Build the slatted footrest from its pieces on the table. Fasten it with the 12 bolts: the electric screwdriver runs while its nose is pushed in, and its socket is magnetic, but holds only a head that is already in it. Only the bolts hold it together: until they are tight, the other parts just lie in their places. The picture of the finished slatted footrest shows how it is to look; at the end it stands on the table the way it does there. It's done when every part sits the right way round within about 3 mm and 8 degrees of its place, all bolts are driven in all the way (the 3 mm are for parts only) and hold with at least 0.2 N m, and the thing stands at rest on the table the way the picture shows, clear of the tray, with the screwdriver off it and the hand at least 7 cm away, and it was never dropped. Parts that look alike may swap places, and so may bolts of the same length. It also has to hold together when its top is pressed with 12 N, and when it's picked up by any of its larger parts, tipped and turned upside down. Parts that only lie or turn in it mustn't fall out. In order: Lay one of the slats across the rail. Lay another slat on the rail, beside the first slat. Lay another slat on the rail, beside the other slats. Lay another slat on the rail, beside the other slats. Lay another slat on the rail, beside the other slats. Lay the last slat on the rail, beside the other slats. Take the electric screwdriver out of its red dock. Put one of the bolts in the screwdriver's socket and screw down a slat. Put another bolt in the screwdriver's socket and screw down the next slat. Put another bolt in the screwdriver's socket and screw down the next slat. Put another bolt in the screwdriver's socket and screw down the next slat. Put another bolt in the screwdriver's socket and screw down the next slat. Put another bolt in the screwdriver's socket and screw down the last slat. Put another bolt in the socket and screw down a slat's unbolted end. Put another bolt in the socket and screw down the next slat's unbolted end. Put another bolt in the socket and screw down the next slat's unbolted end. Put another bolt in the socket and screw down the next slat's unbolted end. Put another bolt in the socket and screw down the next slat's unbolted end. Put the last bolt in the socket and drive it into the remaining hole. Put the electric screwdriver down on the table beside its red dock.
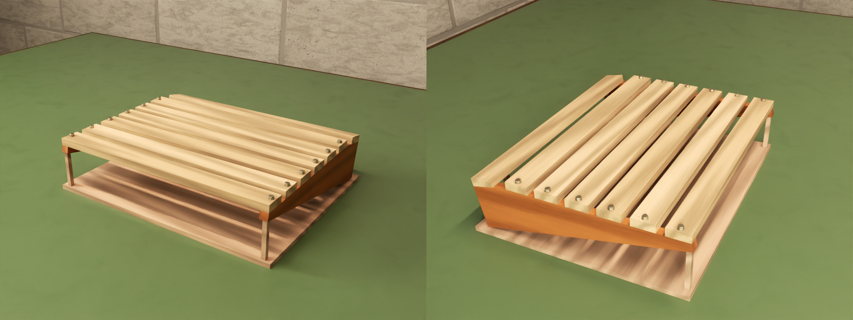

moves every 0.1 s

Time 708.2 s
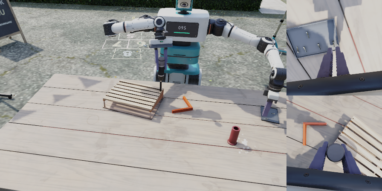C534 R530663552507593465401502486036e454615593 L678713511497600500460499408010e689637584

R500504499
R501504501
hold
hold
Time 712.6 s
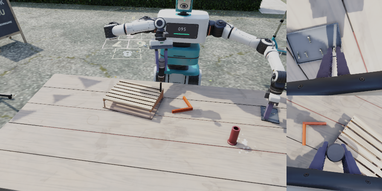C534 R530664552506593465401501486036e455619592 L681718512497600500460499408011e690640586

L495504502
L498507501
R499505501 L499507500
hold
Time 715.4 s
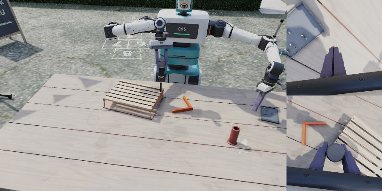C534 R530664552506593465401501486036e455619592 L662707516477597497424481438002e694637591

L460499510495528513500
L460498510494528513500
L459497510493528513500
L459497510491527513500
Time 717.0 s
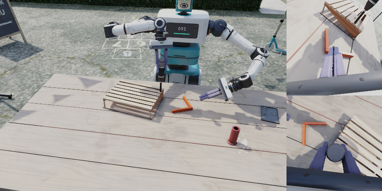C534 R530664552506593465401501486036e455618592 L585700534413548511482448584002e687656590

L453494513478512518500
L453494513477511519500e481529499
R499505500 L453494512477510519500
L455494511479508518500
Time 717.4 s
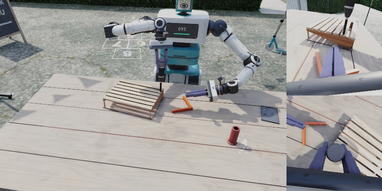C534 R530664551506593465401501487036e455619592 L565697540404526513507478597002e678669590

L459494511481507516500
L471497508486505512500
L482498505491503507500
L492499502496501503500
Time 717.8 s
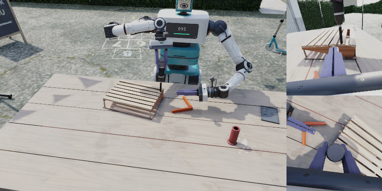C534 R530664551506593465401502487036e455619592 L554696543402514516516498599002e668678590

L497500500
hold
L500500500500500500500
hold
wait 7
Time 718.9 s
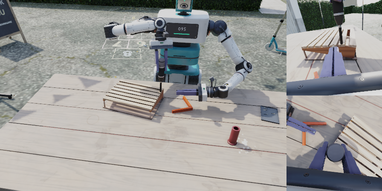C534 R530664551506593465401501487036e455619592 L553696543402514516516499599002e668679590

R499503500501498500500
R498499500501495499500
R498496499501494499500
R499497500
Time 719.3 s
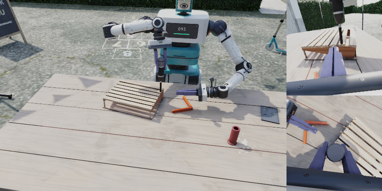C534 R530663551510594466402503480036e453619593 L553696543402514516516499599002e668679590

R500496500
R500493500
R500491499
R500493499
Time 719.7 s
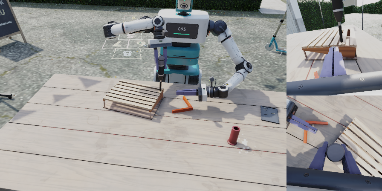C534 R530661551509594466402503480036e453618593 L553696543402514516516499599002e668679590

R500497498
hold
hold
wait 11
R500498500
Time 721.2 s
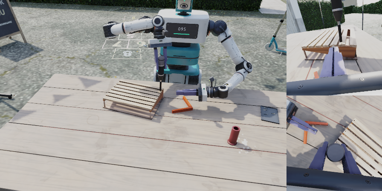C534 R530661551509594466402503480036e453618593 L553696543402514516516499599002e668679590

R501493500
R503487499
R513482495
R524479490500502500500
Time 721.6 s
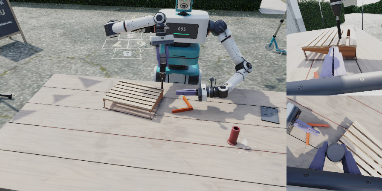C534 R534655549509594467402503481036e456615591 L553696543402514516516499599002e668679590

R535479485499503501500
R542482482499504501500
R541487483
R534492486499503500500
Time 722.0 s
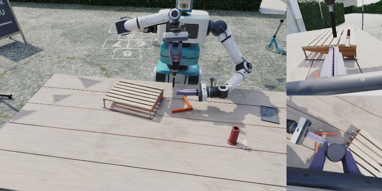C534 R551649542506594466401501486036e474608580 L553696543402514516516499599002e668679590

R520500491499502500500
R508507497
R501506500
hold
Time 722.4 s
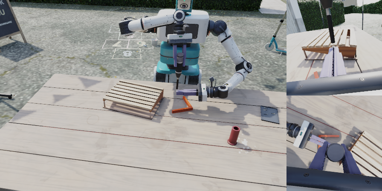C534 R554651540505594465401501487036e479608578 L553696543402514516516499599002e668679590

hold
hold
hold
hold
R500499500
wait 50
R500500500
R500502500
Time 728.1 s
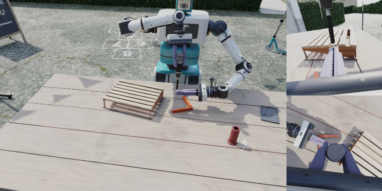C534 R554651540505594465401501487036e479608578 L553696543402514516516499599002e668679590

R500503500
R500503500
R500503500
R500503500
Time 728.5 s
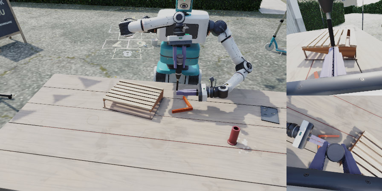C534 R554653540505594465401501487036e479609577 L553696543402514516516499599002e668679590

R500502501
hold
R501500501
R502500500
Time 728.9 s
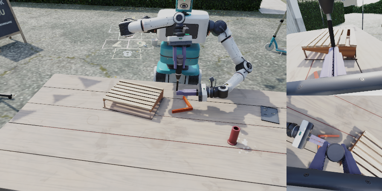C534 R554654540505594465401501487036e479610577 L553696543402514516516499599002e668679590

R501501500
R500501501
R499503501
R499505501
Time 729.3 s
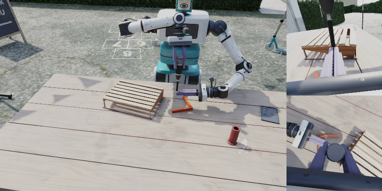C534 R554654540505594465401501487036e479610577 L553697543402515516516499599002e668679590

R500505500
R502504499
R501504498
R499503499
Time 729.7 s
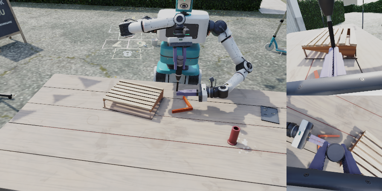C534 R554655540505594466401501487036e479610577 L554696543402515515515499599002e668679590

R499502499
R501502498
hold
R501501500
